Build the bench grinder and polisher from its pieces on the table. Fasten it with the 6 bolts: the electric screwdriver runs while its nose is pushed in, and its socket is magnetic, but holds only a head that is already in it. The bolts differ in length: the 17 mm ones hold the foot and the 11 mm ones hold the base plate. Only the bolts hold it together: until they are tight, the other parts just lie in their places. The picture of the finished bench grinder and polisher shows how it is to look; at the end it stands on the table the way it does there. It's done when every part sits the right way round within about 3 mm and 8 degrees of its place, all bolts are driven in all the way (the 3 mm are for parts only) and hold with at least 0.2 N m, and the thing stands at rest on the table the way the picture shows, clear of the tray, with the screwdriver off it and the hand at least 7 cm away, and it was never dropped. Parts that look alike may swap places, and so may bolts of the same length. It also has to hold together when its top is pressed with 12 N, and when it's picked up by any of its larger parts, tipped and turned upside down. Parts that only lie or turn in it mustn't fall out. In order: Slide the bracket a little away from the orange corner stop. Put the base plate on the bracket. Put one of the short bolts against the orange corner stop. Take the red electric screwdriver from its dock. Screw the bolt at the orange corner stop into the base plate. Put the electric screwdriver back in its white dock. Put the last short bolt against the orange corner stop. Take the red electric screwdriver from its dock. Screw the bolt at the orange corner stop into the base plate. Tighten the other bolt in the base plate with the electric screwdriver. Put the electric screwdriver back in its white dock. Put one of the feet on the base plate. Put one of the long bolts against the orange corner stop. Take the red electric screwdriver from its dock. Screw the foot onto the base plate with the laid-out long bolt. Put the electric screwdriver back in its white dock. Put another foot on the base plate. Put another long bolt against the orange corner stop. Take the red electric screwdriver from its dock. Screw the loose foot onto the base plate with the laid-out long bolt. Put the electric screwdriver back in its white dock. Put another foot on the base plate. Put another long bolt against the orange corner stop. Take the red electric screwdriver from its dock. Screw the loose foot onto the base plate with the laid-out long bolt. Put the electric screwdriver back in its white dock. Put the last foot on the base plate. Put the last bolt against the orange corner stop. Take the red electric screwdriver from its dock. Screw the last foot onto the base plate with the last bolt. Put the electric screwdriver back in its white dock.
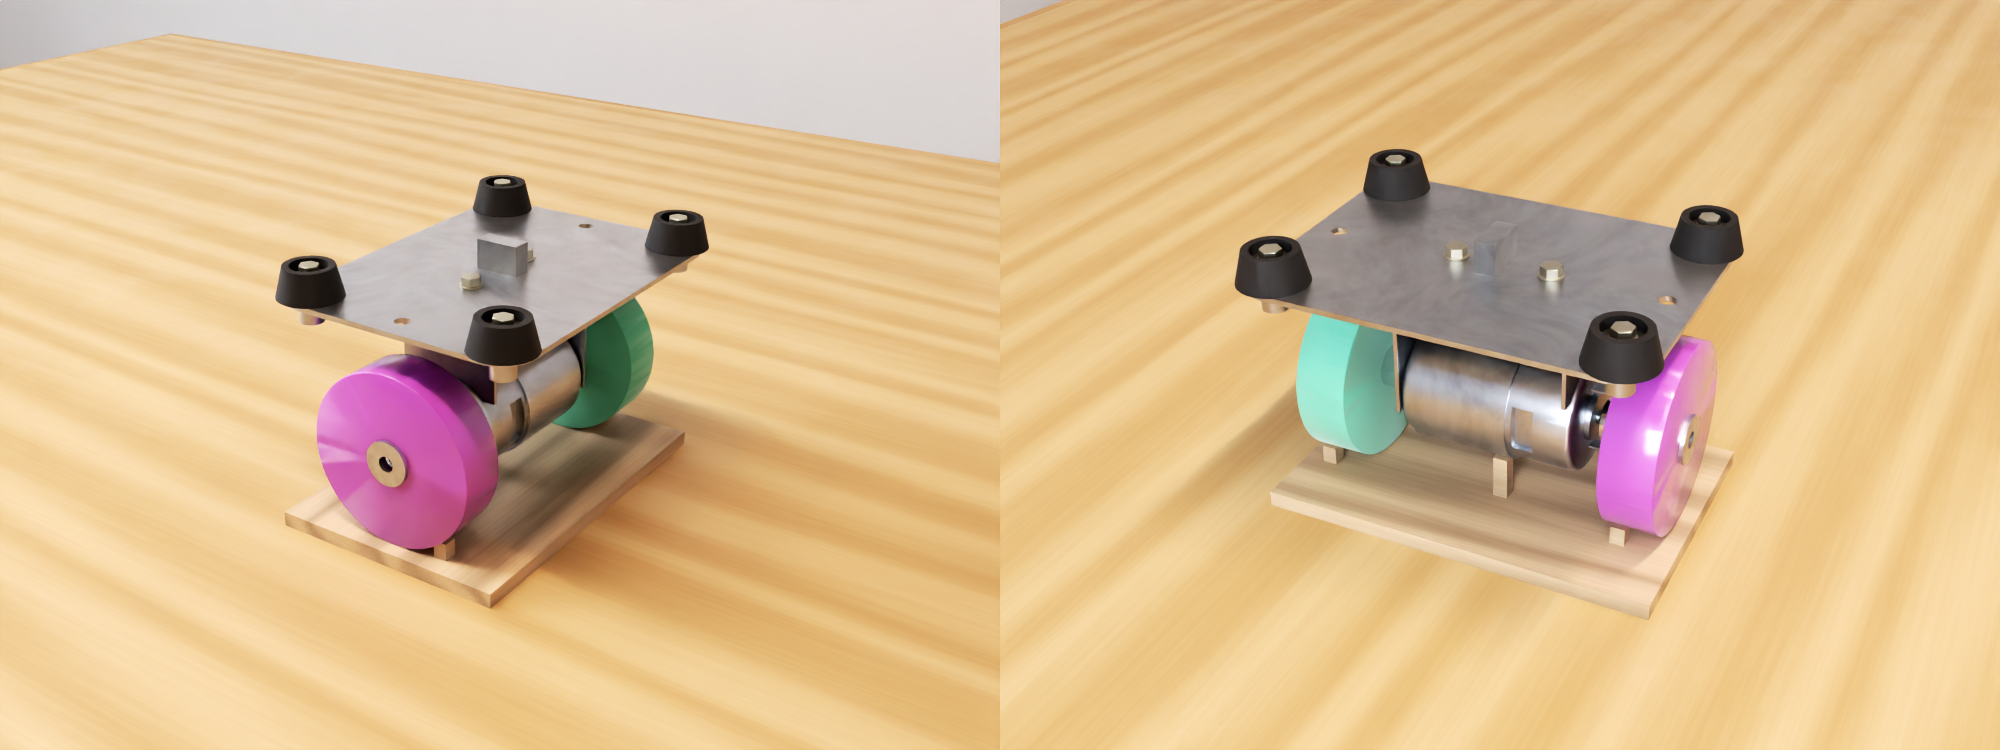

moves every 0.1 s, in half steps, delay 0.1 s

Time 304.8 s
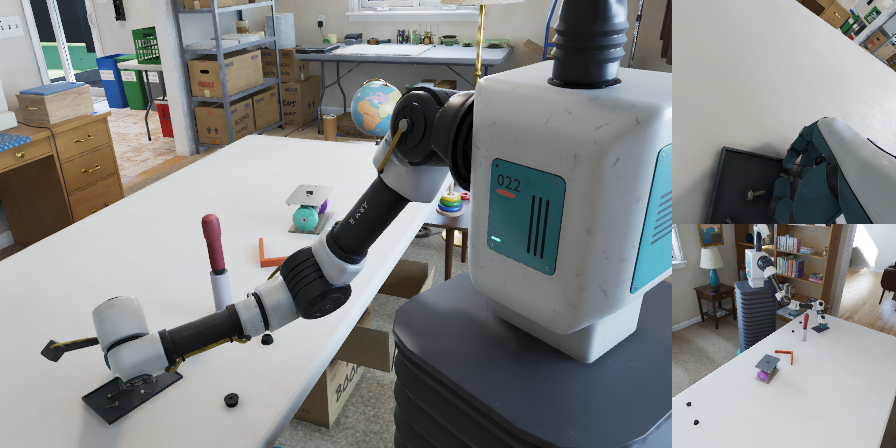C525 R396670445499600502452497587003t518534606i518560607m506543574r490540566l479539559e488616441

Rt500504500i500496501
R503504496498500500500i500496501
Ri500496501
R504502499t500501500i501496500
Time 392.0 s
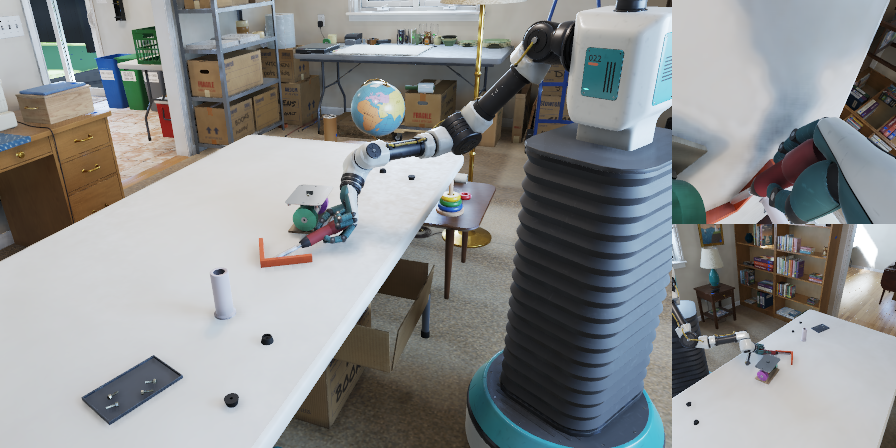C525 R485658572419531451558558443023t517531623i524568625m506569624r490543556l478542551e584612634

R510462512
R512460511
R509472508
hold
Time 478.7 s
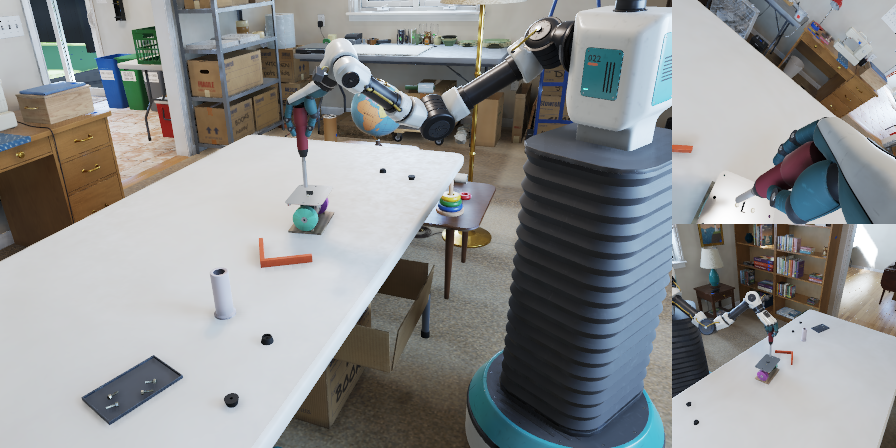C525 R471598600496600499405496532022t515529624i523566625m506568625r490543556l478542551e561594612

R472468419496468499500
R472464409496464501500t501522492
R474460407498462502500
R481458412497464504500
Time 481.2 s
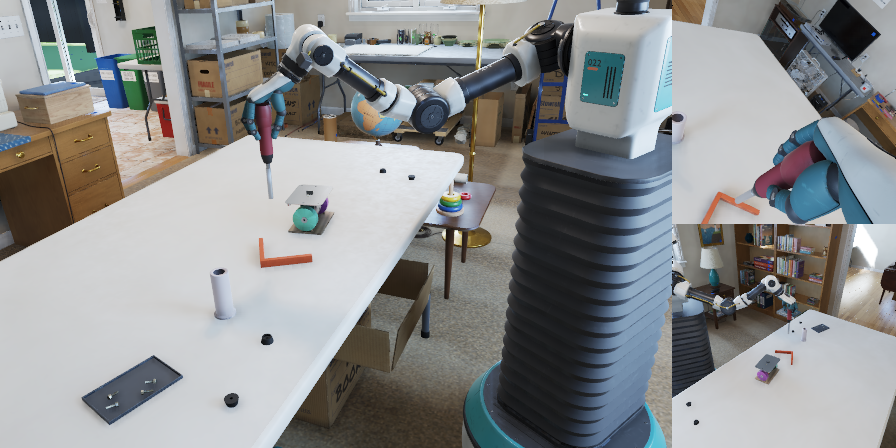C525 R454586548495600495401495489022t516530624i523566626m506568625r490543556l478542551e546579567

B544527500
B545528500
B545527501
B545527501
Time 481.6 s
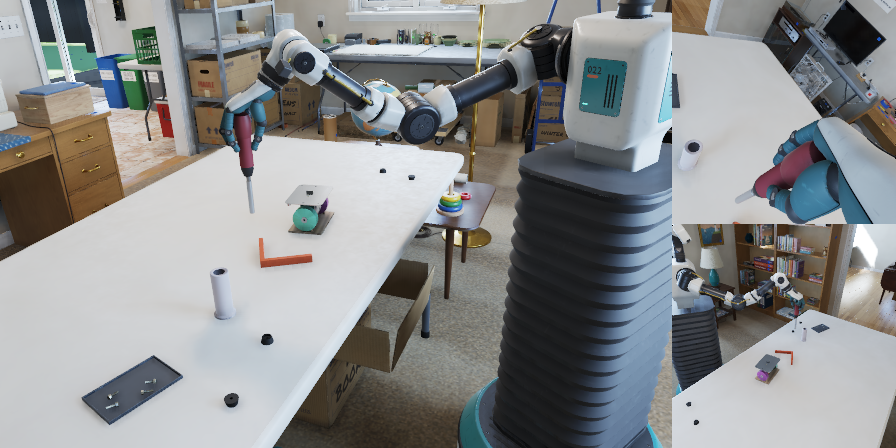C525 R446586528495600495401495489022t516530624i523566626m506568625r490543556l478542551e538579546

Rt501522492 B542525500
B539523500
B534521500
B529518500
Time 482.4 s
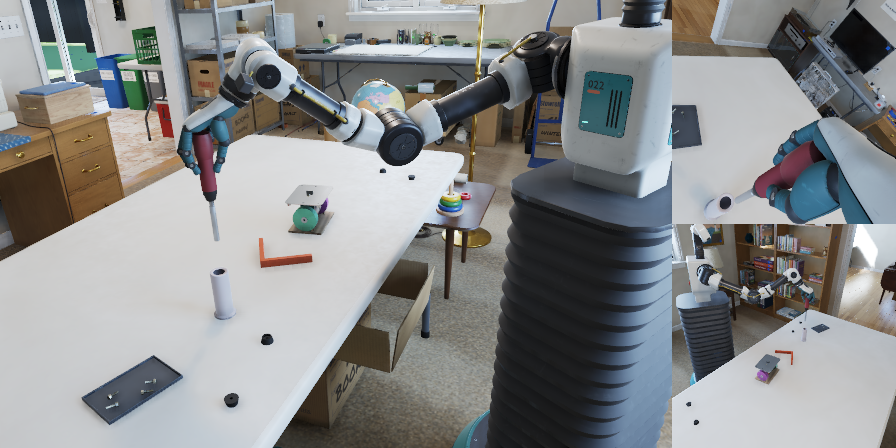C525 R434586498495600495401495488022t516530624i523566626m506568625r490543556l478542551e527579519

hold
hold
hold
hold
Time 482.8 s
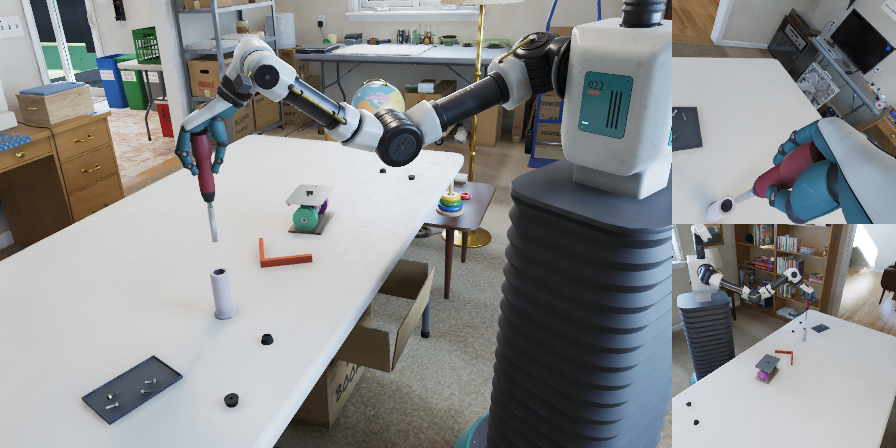C525 R434585498495600495401495489022t516530624i523566626m506568625r490543556l478542551e527579519

hold
hold
hold
hold
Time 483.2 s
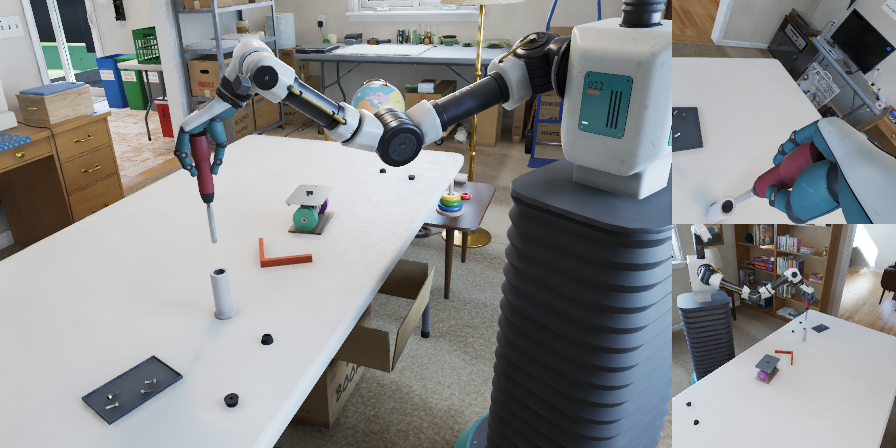C525 R434586497495600495401495488022t516530624i523566626m506568625r490543556l478542551e527579519

hold
hold
hold
R504498499
R502506500
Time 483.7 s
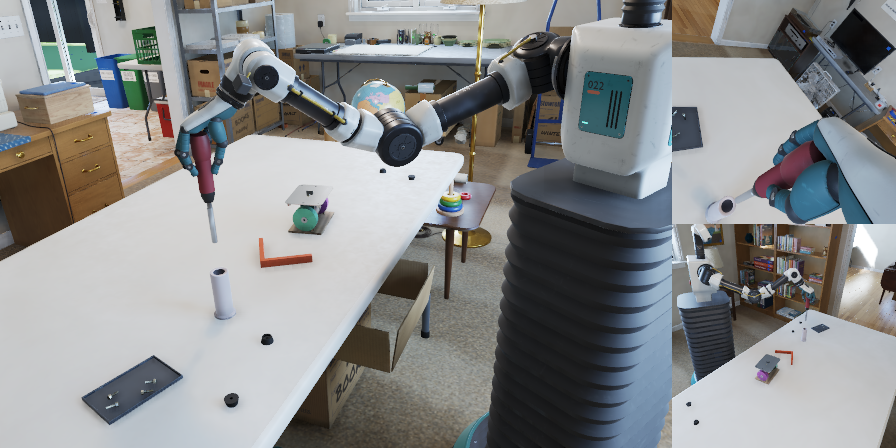C525 R434586498495600495401495488022t516530624i523566626m506568625r490543556l478542551e527579519

R502516502
R502522502
R504528503
R504534503
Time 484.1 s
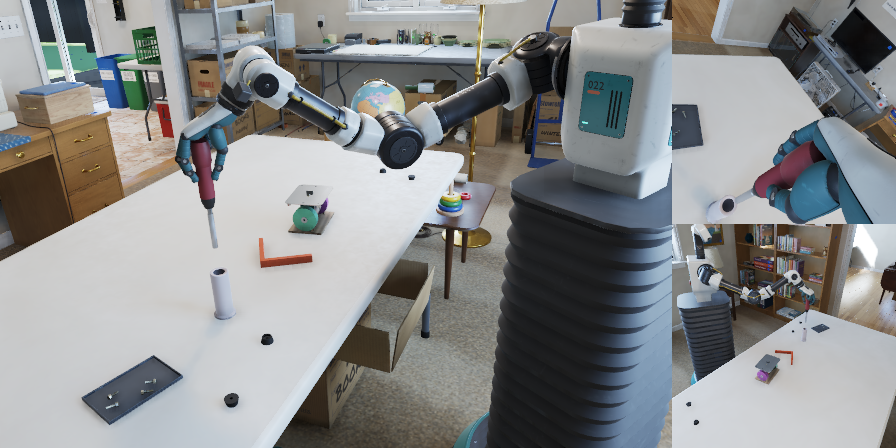C525 R433591498495600495401495488022t516530624i523566626m506568625r490543556l478542551e528582520

R504532503
R504524501i499493498
R504516501
R504508499
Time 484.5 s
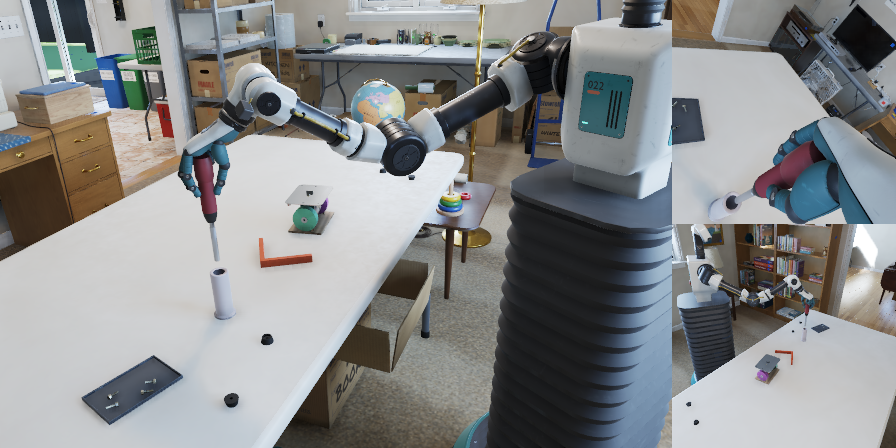C525 R433598498495600495401495488022t516530624i523566626m506568625r490543556l478542551e530586521

R504502499
hold
R504494501
hold
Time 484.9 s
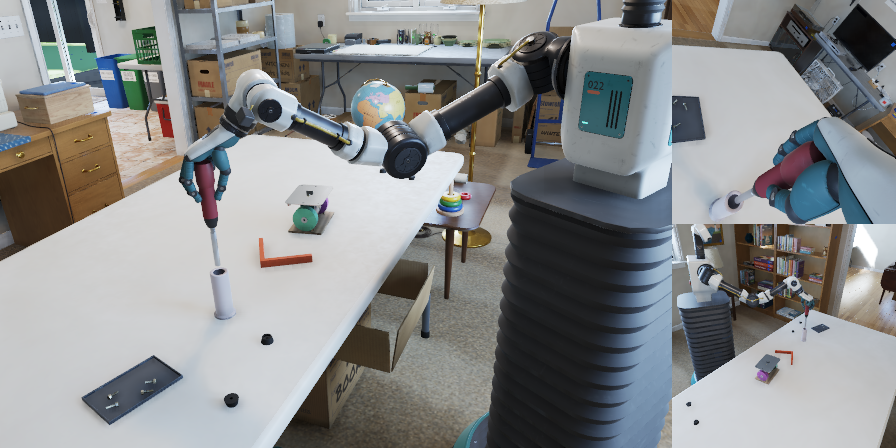C525 R433599498495600495401495488022t516530624i523566626m506568625r490543556l478542551e530587522

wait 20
R502494498
R502498498
R502504498
R502510498
R502516498
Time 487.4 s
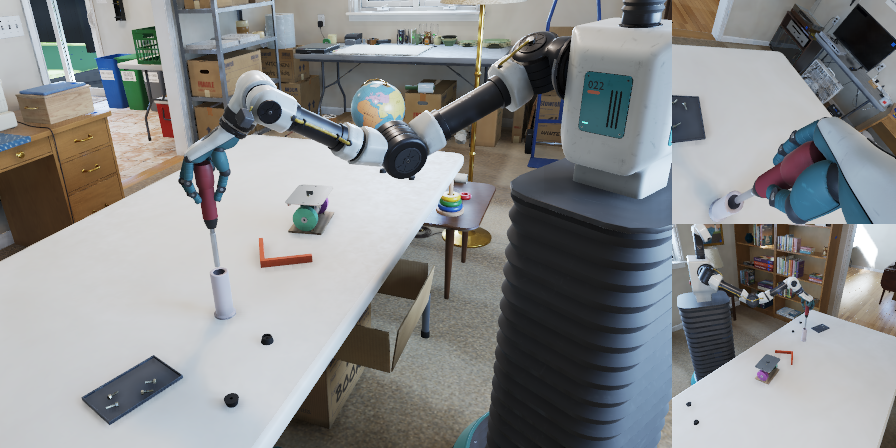C525 R433601498495600495401495488022t516530624i523566626m506568625r490543556l478542551e530587522

R504522499
R504528499
R504534499
R504540501
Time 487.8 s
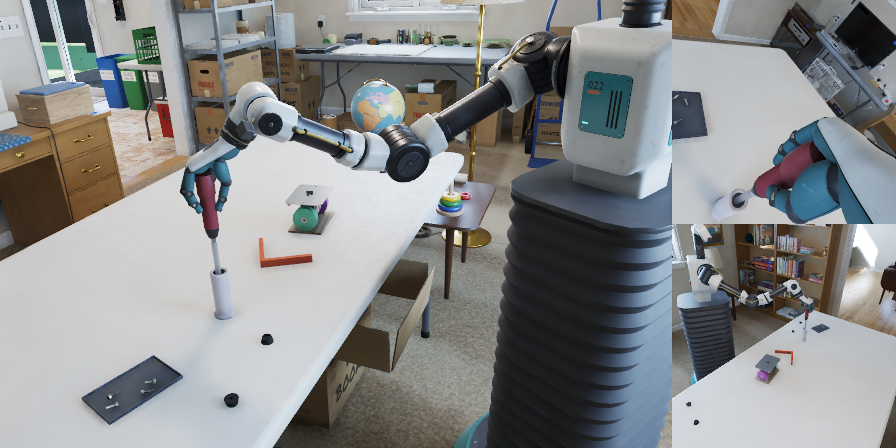C525 R433607498495600495401495488022t516530624i523566626m506568625r490543556l478542551e532590522

R502544500
R502544498
R504542499
R504534499
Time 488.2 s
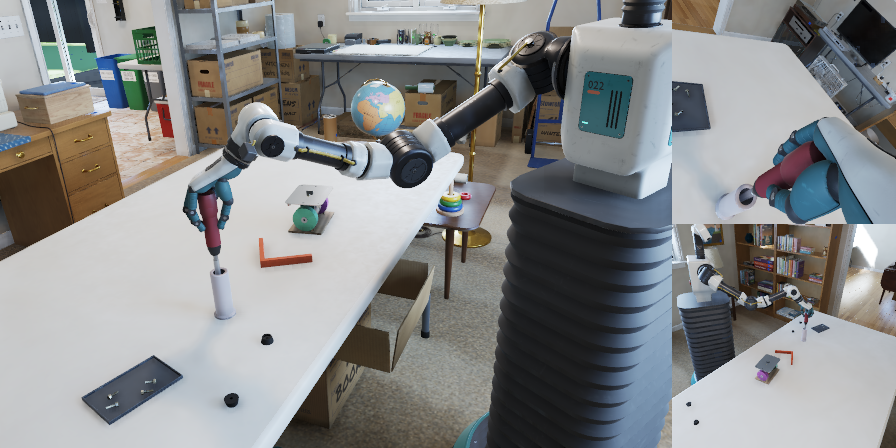C525 R433618498495600495401495488022t516530624i523566626m506568625r490543556l478542551e534594523

R504524501
R504512501
hold
hold
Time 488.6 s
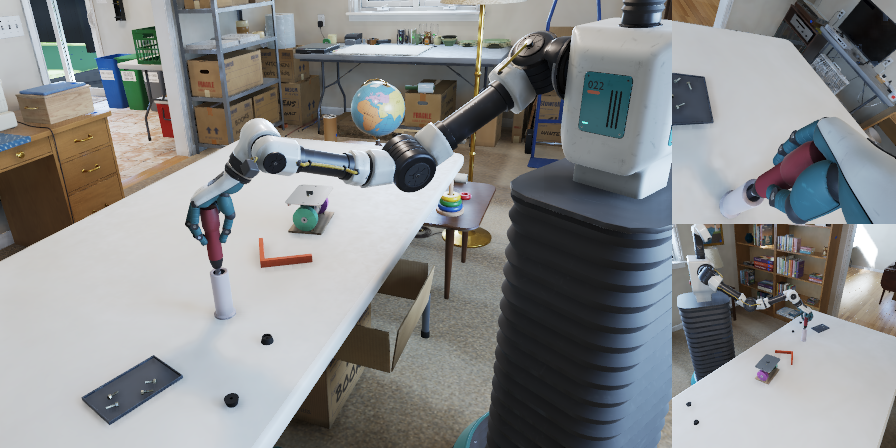C525 R433624498495600495401495488022t516530624i523566626m506568625r490543556l478542551e535595524

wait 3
R504494499
R504498499
R504502499
R504506501
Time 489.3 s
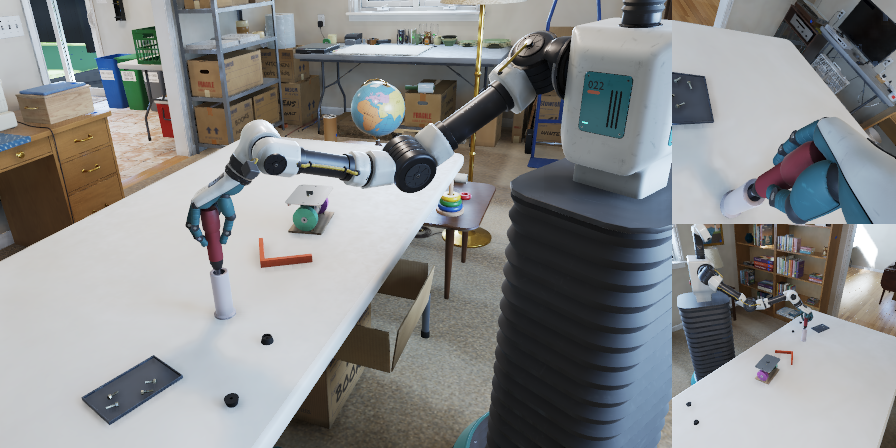C525 R433624498495600495401495488022t516530624i523566626m506568625r490543556l478542551e535596524

R504506501
R502504500
R502504498
R504504499
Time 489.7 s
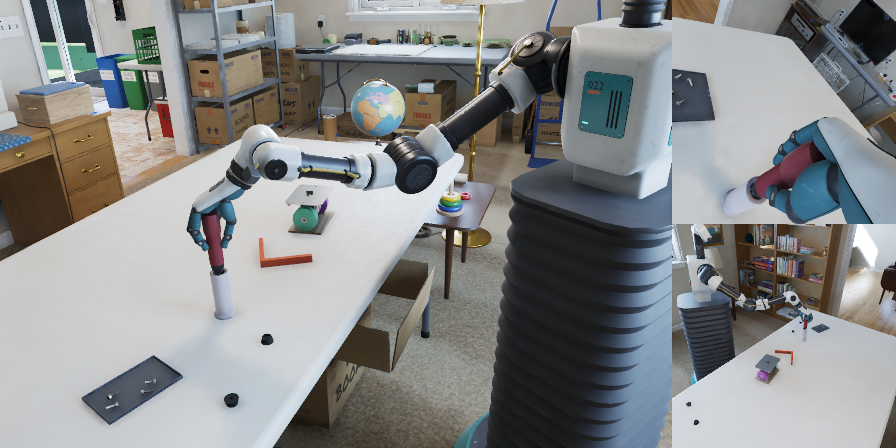C525 R433627498495600495401495488022t516530624i523566626m506568625r490543556l478542551e535596524

R504506499
R504506501
R502506500
R504494501
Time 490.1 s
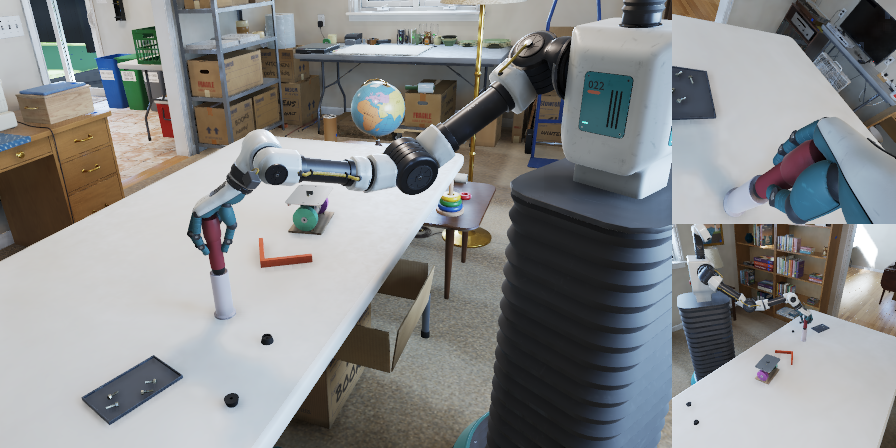C525 R433629498495600495401494488022t516530624i523566626m506568625r490543556l478542551e536597524

hold
hold
hold
R502494498
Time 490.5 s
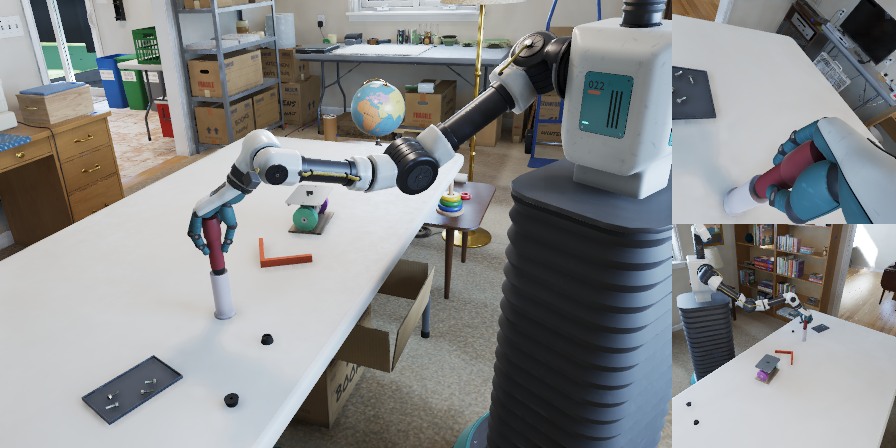C525 R433629498495600495401495488022t516530624i523566626m506568625r490543556l478542551e536597524

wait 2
R502496500t500515495i499495499m500490496
Rt500504499i500499500m500497499
Rt500499500i500501500m500501500
Rt500497500i500503500m500503500
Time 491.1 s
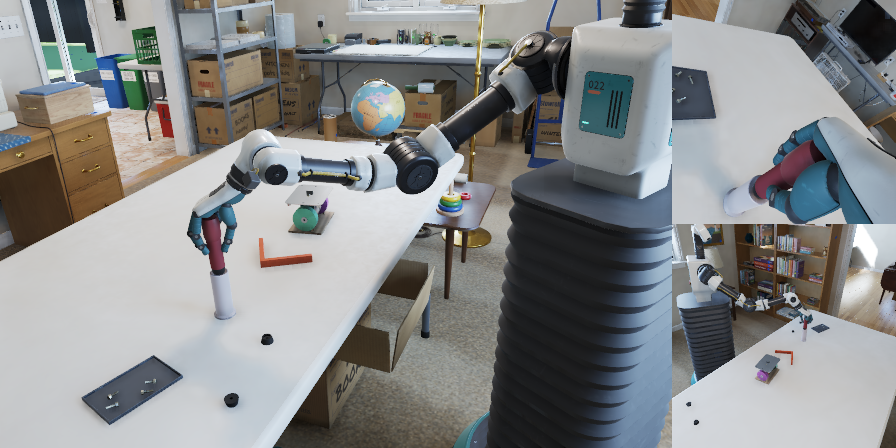C525 R433628498495600495401495488025t517528624i524566626m506569625r490543556l478542551e536596523

Rt500496500i500505500m500504500
hold
Rt500497500i500503500m500499500r500499501l500500501
Rt499498500m500499500r500498503l500498504
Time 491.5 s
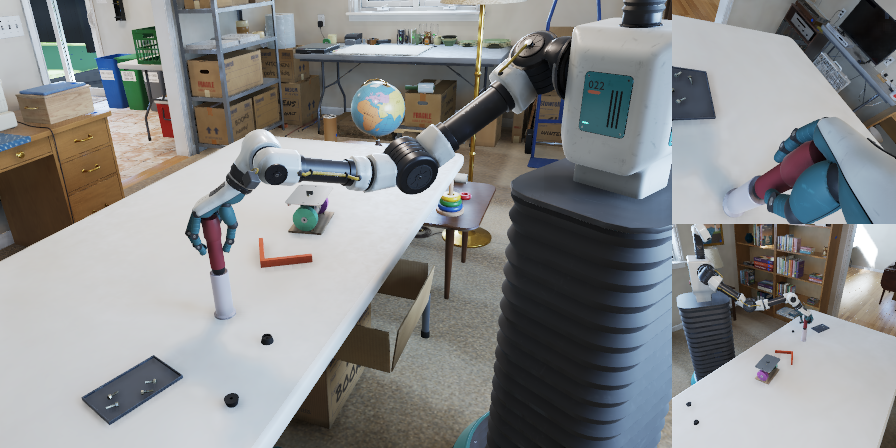C525 R433629498495600495401495488033t516524624i524571626m506572625r490543557l478542551e536596523

Rt499492500i500507499m500506500r500497504l500499503
Rt499484500i500515499m500515500r500498506l501499505
Rr500500504
Ri500507500r500501504l500500503
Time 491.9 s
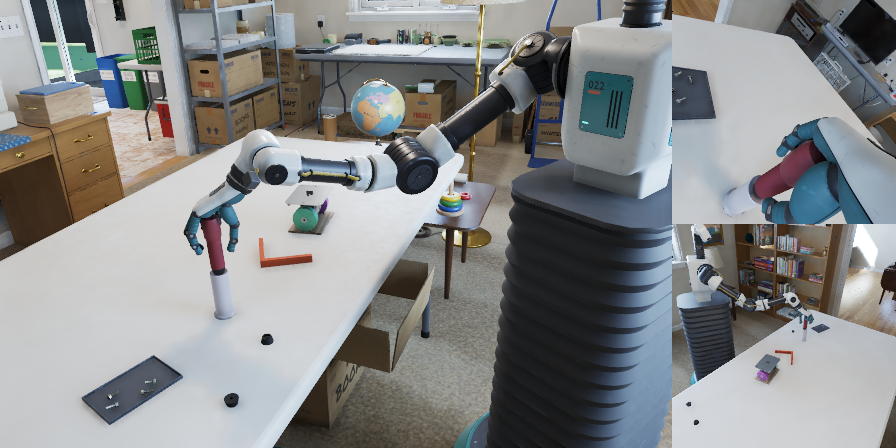C525 R433629498495600495401495488059t515510624i524585625m506584625r490540563l479540557e536596523

Rt500497500r500500502l500500502
Rr500500502
hold
Rr500500501l500499501
R504494499
R504490499
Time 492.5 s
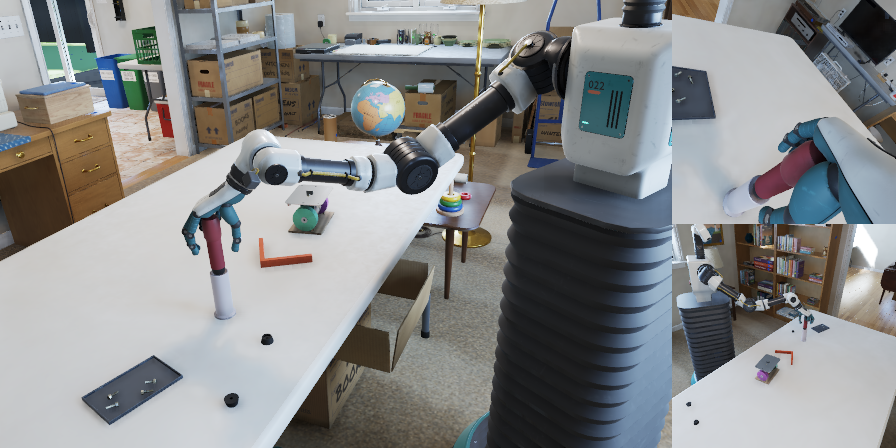C525 R433628498495600495401495488064t515507624i524586625m506586625r490541566l478539559e536597524

R504482499l501500500
R502462500
R502442500
R502420500
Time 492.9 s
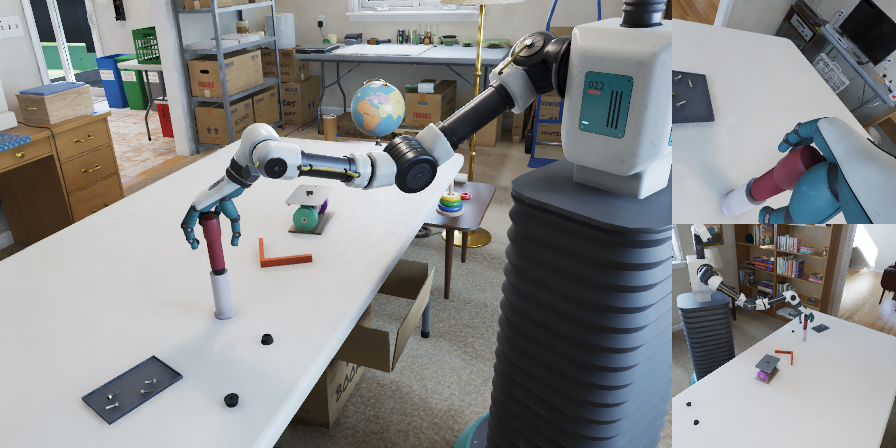C525 R433622498495600495401494488064t515507624i524586625m506586625r490541566l479539559e535595523

R504410499
R502406498
R504420501
R504440501
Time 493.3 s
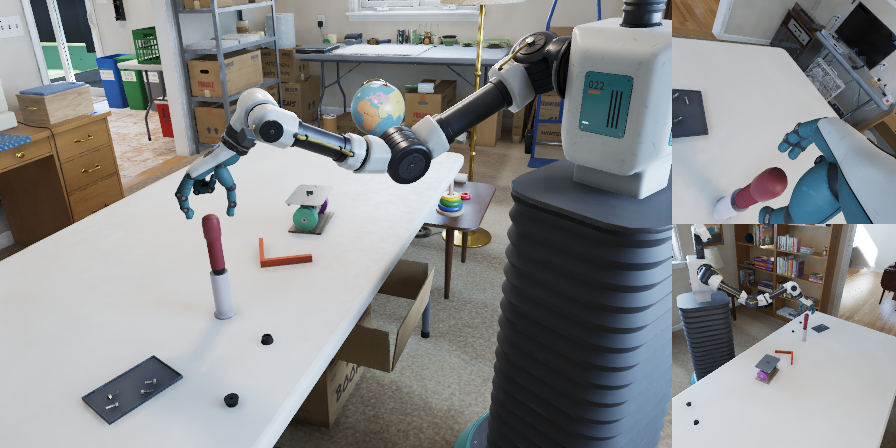C525 R433604498495600495401494488064t515507624i524586625m506586625r490541566l479539559e531588522

R504462501
R504480501
hold
hold
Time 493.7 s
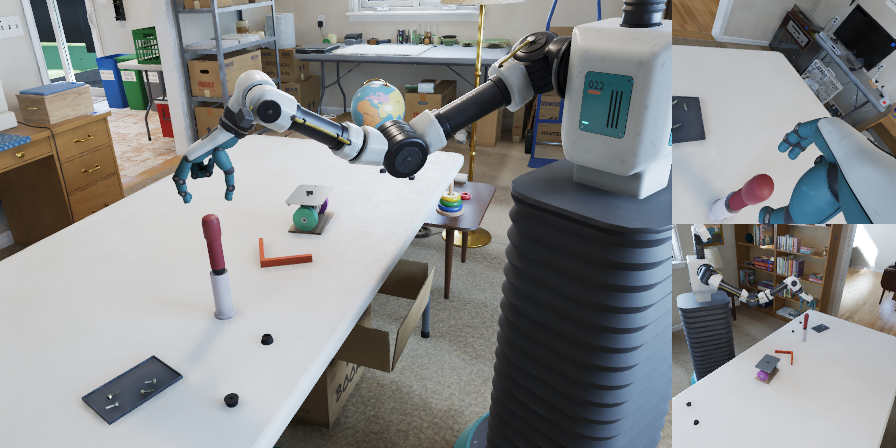C525 R433600498495600495401495488064t515507624i524586625m506586625r490541566l479539559e530586521

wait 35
R504496499500498500500
R506496493500496502500
R507496485502494502500t500504500i500497500m500498500
R512504470501488504500t500513500i500488500m500488500
R520512453500482508500t500513500i500488500
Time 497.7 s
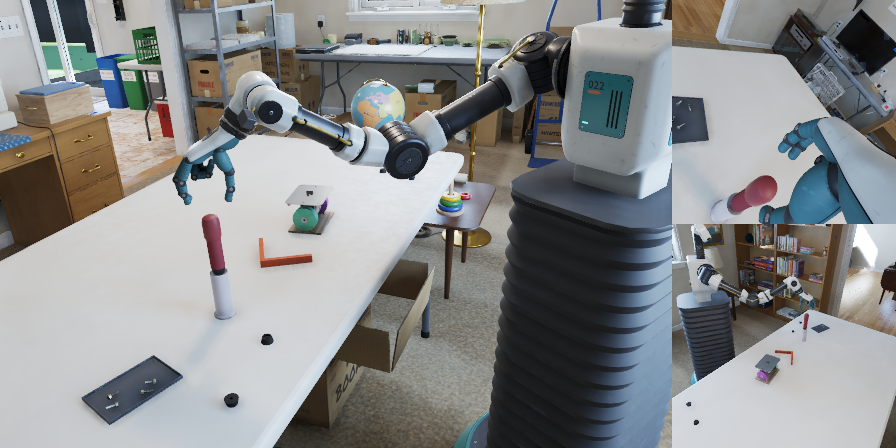C525 R434600495494600495402493483054t515512624i524581625m506582625r490541566l479539559e531587520

R531530437502474511500t500511500i500488500m500488500
R537546428502470509500t500504500i500498500m500499500
R541564431503468507500t501514497i499493498m500494498r500500498l500500498
R543574441503470505500t502526493i499487497m500488496r500500497l500500497
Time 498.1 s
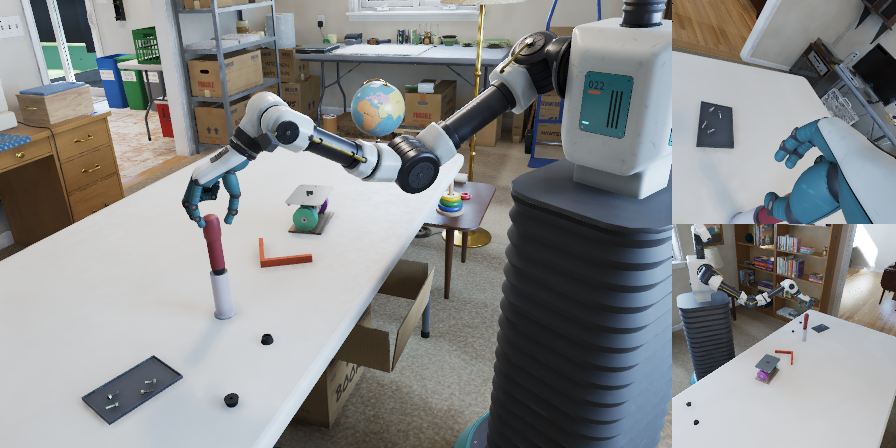C525 R440610481489599495408488463032t515525624i523571625m506572624r490541565l479539559e537596517

R544586456504474501500t502528491i499485497m500485496r500500497
R544592464503478496500t499489503i501504502m500503502r500499500l501500500
R544594476503482495500r500500502l500500502
R544598482506484493500r500500502
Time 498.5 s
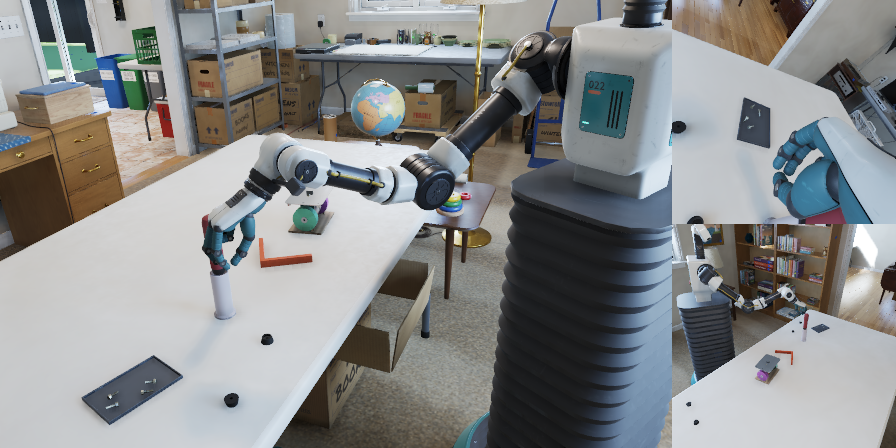C525 R449630473491600496415490448021t516531623i524567625m506567624r490540564l479539558e545605516

R542596492506486491500r500500502l500500502
R541588498504488491500
R535576501504492493500
R526558501503496495500
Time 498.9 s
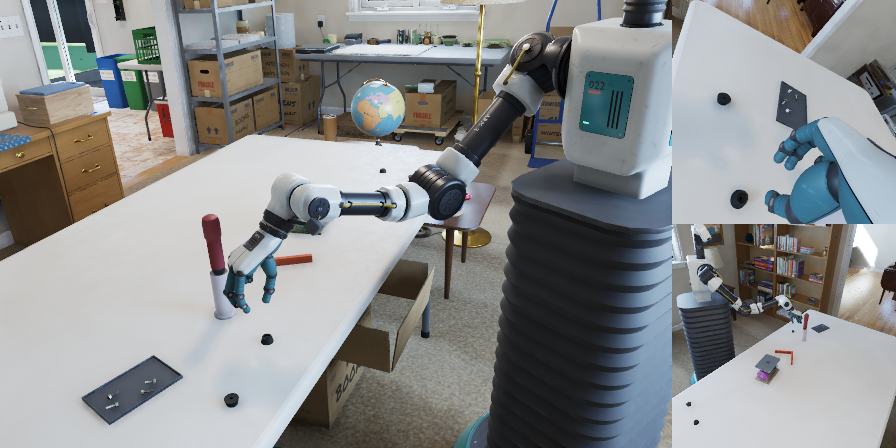C525 R457649472497600499420497441031t515524624i524569626m506570625r490540566l479539559e550610518

R518538502503498496500
R512520502500498498500
R506506501
R504500501
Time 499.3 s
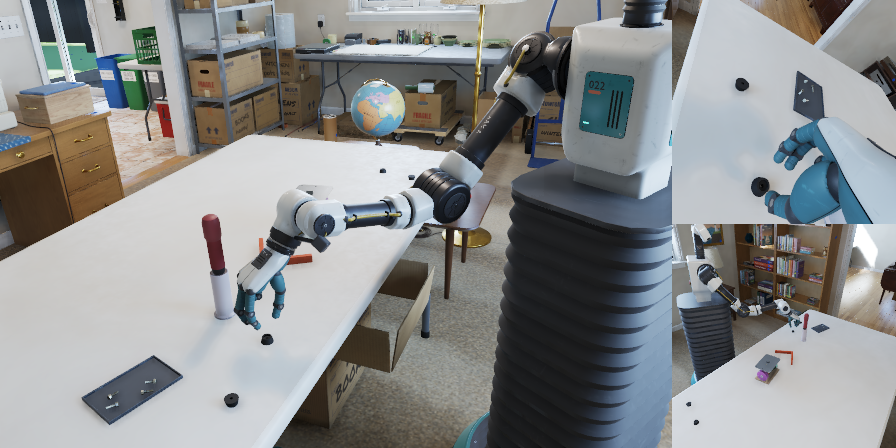C525 R459656473499600500420500439031t515523624i524569626m506570625r490540566l479539560e552612518

R502496498
hold
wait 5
R502500500
R502506500
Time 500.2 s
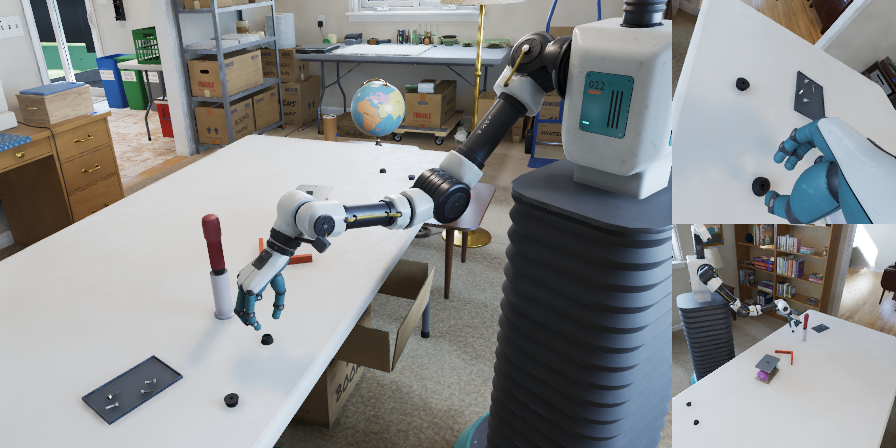C525 R459656472499600500420499439031t515523624i524569626m506570625r490540566l479539560e552612518

R502516500
R502526500
R502528500
R502526500500502500500
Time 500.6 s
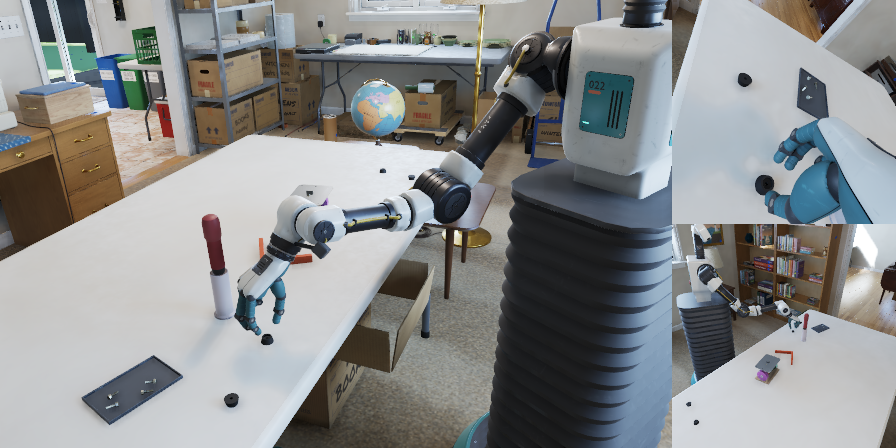C525 R459661473500600500420500439031t515523624i524569626m506570625r490540566l479539560e552612518

R502522500
R502518500
R502510498
R502506498
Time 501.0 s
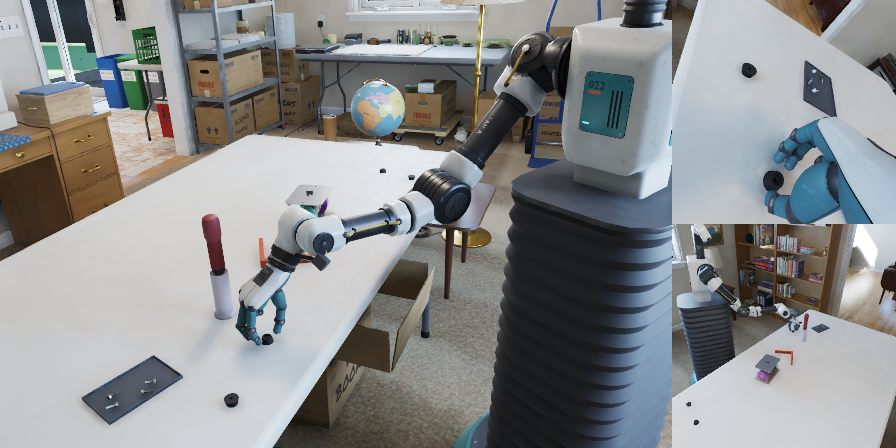C525 R459666473500600500420500440031t515523624i524569626m506570625r490540566l479539560e552612517

hold
hold
R504496501
hold
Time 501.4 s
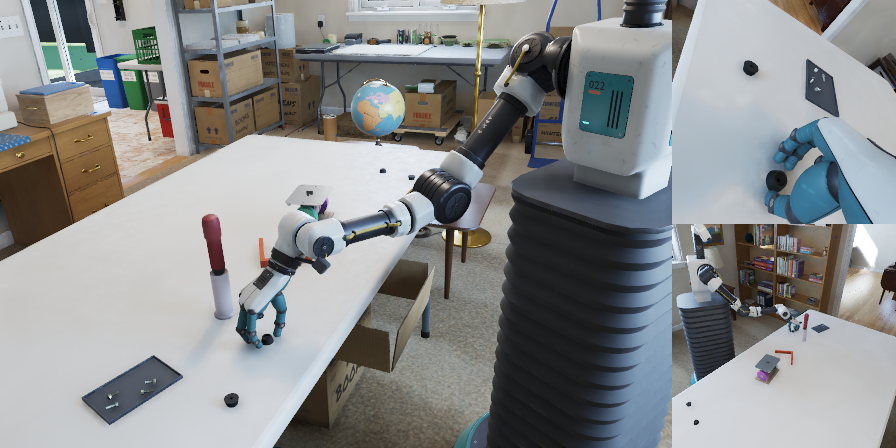C525 R459667473500600500420500440031t515523624i524569626m506570625r490540566l479539560e552612517

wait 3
Rt500504500i500496500m500497501
Rt500510500i500491500m500491501
Rt500506499i500497499m500498499r500500499l500500499
Rt501510498i499495499m500496498r500500497l500500497
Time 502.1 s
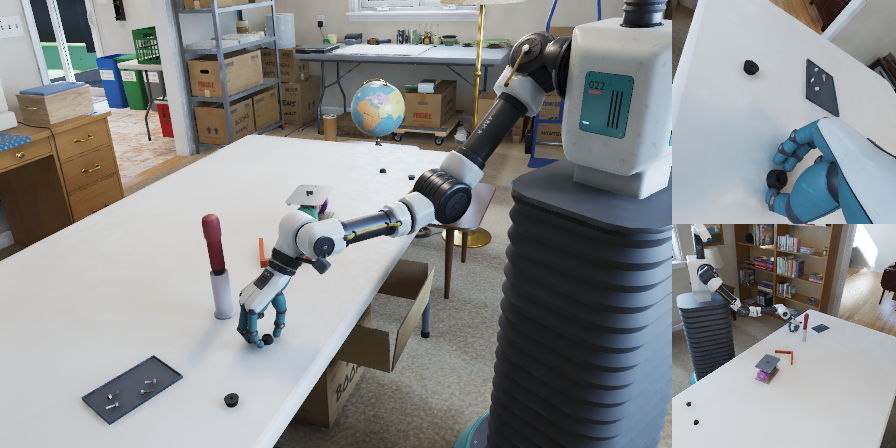C525 R459667473500600500420500440019t515530625i524564626m506564626r490540566l479539560e552612517

Rt501509498i499495499m500496498l501500497
Rr500500497
Rr500500497l501501498
Rl500500498
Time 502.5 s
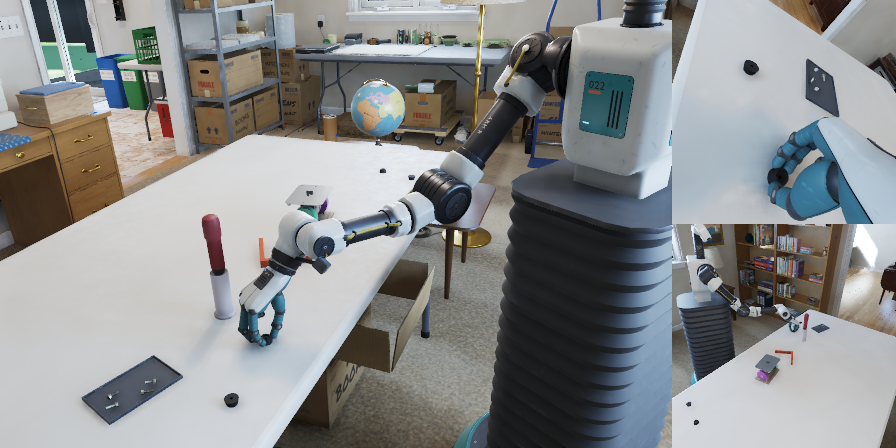C525 R459667473500600500420500440015t516533624i523562625m506564625r490540562l479539556e552612517

Rt500507498r500500497l500500498
Rl500500498
Rr500501497l500501498
Rl500501498
Rr500501498
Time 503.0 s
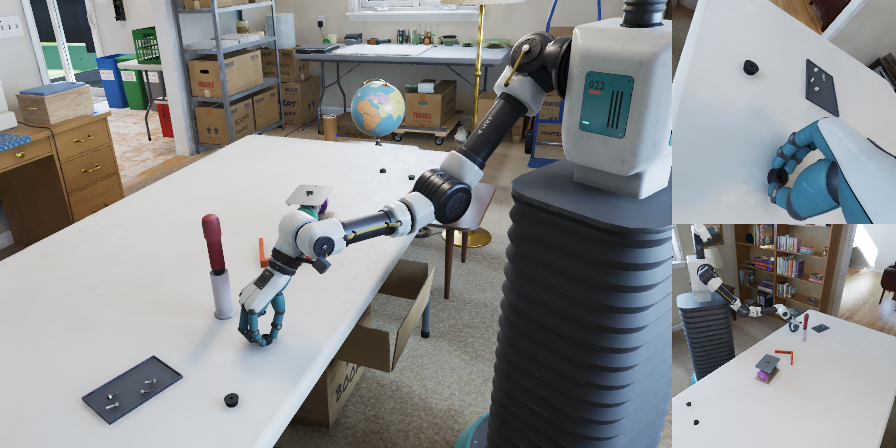C525 R459667473500600500420500440015t516533624i523562625m506564625r490541557l479540552e552612517

Rr500501498l500501499
Rl500501499
Rr499501499
Rr499502499
hold
hold
Rt500506498
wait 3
